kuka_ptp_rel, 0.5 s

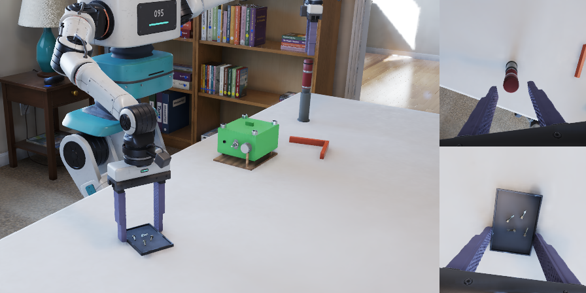R joints 79 53 -100 39 -80 73 10, 521 -571 14, 0 0 -100, -42 -91 0, 78. L joints 123 65 -113 77 -79 100 -140, 471 484 268, 0 0 -100, 50 -86 0, 56. Torso joints 332. Camera 1226 -1449 615, -47 81 -34, 86 51 3

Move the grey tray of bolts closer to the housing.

R: PTP_REL {A1 1.92, A2 2.74, A3 -0.52, A4 6.34, A5 -1.58, A6 0.51, A7 3.59}
R: GRIP(67.8)
L: PTP_REL {A1 0.09, A2 0.29, A3 -0.01, A4 0.22, A5 -0.04, A6 -0.01, A7 -0.04}
